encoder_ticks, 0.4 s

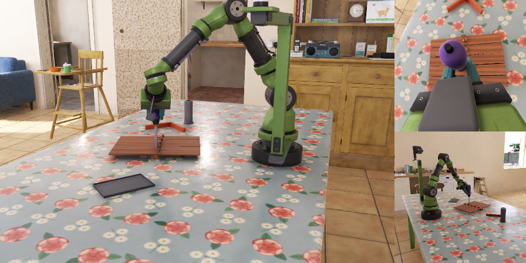R joints -23 27 16 106 -81 84 108, 405 101 140, 34 -63 -70, -89 -46 -2, 30. Camera -163 1224 426, 33 -90 -27, -94 -35 0
1790,2357,2233,3259,1125,3007,3276,30

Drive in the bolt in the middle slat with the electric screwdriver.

1835,2329,2246,3264,1178,2958,3244,0
